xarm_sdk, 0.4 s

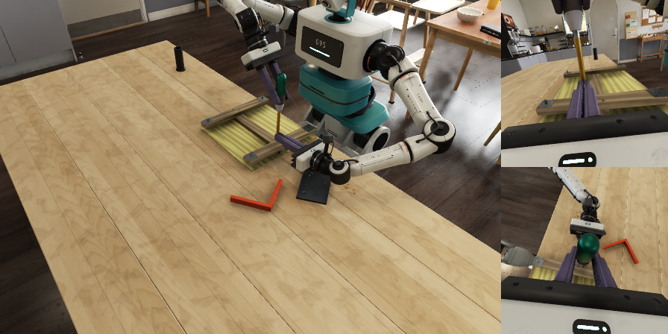R 437 120 235, -5 62 -78, 99 10 1, 32. L 438 125 85, 6 -100 -5, -100 -6 0, 2. Base. Camera 1138 889 839, -46 -61 -65, -80 60 -1
right.set_servo_cartesian([436.6, 119.9, 234.6, 179.1, -38.3, 96.5])
right.set_gripper_position(214)
left.set_servo_cartesian([438.3, 124.8, 85.4, -174.8, -87.3, -91.5])
left.set_gripper_position(14)
base.move(0.0, 0.0, 0.0)

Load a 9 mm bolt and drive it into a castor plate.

right.set_servo_cartesian([435.6, 120.3, 233.7, 179.8, -38.2, 96.1])
right.set_gripper_position(0)
left.set_servo_cartesian([438.5, 124.3, 87.2, -174.2, -88.5, -91.7])
left.set_gripper_position(0)
base.move(0.1, 0.0, 0.0)
